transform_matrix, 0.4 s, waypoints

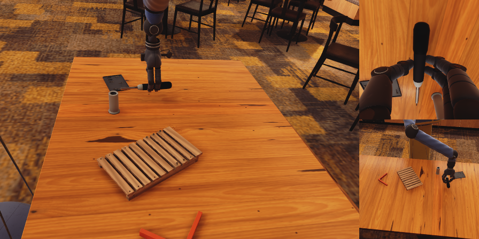R 793 48 67, 3 0 -100, -26 -97 0, 23, tips 0 -23 176, 15 23 178, -15 23 178. Base. Camera 274 -962 708, 46 67 -58, 86 -50 10
matrix: 0.966 -0.257 0.027 0.793 -0.257 -0.966 -0.004 0.048 0.027 -0.003 -1.000 0.067; gripper: 0.023; thumb: 0.000 -0.023 0.176; index: 0.015 0.023 0.178; middle: -0.015 0.023 0.178
base: 0.000 0.000 0.000

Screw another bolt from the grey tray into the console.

matrix: 0.931 -0.363 0.025 0.791 -0.364 -0.931 0.041 0.036 0.009 -0.047 -0.999 0.116; gripper: 0.008; thumb: 0.000 -0.001 0.167; index: 0.015 0.004 0.171; middle: -0.015 0.005 0.172
base: 0.000 0.000 -0.001
